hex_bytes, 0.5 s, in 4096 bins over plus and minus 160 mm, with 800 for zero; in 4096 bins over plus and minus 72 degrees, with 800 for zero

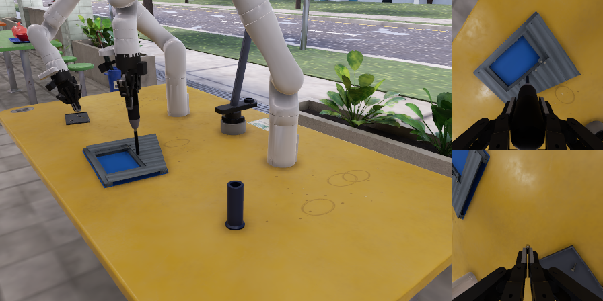R -612 449 1525, 41 89 -21, -87 45 21, 2. L -298 330 1190, -1 100 1, 18 -1 98, 37. Camera 536, 0 39 92, 100 0 0

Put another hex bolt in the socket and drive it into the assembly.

B2C6688869418B548AFFF800801800800800800FF5
